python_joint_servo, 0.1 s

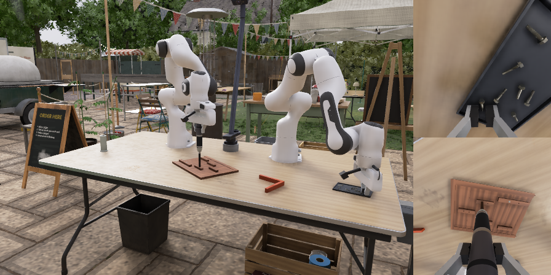R joints 6 10 39 127 -9 45 72, 452 16 213, 0 1 -100, -38 -93 -1, 30. L joints -27 36 -19 123 28 25 43, 420 776 16, 0 0 -100, -93 -37 0, 9. Camera 1811 738 511, -87 -44 -21, -45 89 0
right.servo_j([0.096, 0.181, 0.674, 2.220, -0.156, 0.784, 1.260])
right.gripper.move(0.030)
left.servo_j([-0.479, 0.632, -0.329, 2.153, 0.488, 0.429, 0.752])
left.gripper.move(0.009)

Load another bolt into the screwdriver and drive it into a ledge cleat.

right.servo_j([0.096, 0.186, 0.673, 2.226, -0.159, 0.774, 1.263])
right.gripper.move(0.000)
left.servo_j([-0.456, 0.636, -0.343, 2.164, 0.480, 0.400, 0.770])
left.gripper.move(0.010)
